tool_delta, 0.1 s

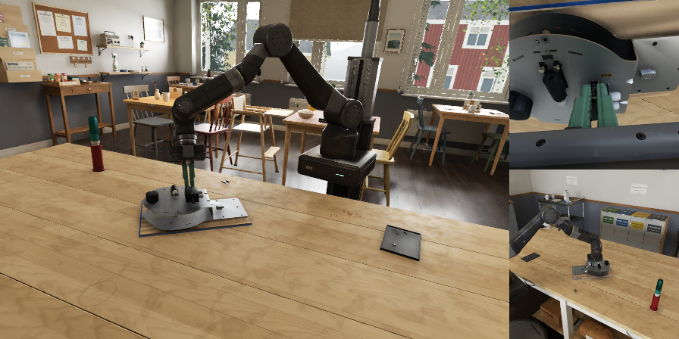R -186 380 896, 15 90 -42, 95 -1 31, 6. Base. Camera 1227, 2 34 94, 100 -5 0

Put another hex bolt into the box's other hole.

R500500502500500500497 B500500500
